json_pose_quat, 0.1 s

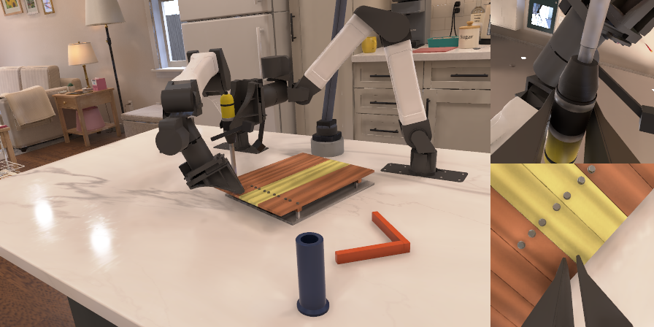R 447 12 54, -13 41 -90, 76 63 18, 9. L 388 -52 180, 99 -14 -1, 14 99 -2, 31. Camera 1110 585 411, -73 -60 -32, -61 79 -10
{"right": {"position": [0.447, 0.012, 0.054], "rotation": [0.149, -0.398, -0.890, -0.166], "gripper": 0.009}, "left": {"position": [0.388, -0.052, 0.180], "rotation": [0.702, 0.040, 0.709, -0.057], "gripper": 0.031}}

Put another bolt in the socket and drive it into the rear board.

{"left": {"position": [0.388, -0.053, 0.179], "gripper": 0.026}}
